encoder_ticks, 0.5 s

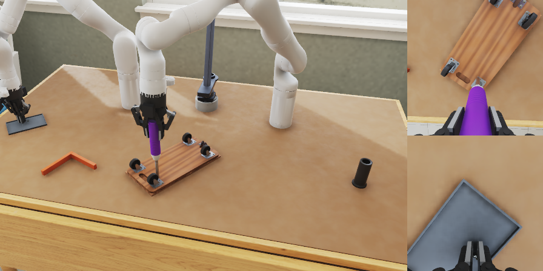R joints -73 45 -23 102 27 38 25, 307 -719 29, -1 0 -100, -15 -99 0, 6. L joints 25 46 -30 61 21 75 129, 530 -52 210, 3 -5 -100, 0 100 -5, 35. Camera 1430 303 868, -80 -18 -57, -22 98 0
1221,2563,1782,3213,2361,2484,2329,6,2336,2572,1712,2736,2283,2905,3512,35

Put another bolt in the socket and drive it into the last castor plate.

1242,2571,1780,3179,2352,2507,2323,0,2336,2571,1712,2736,2283,2906,3512,25
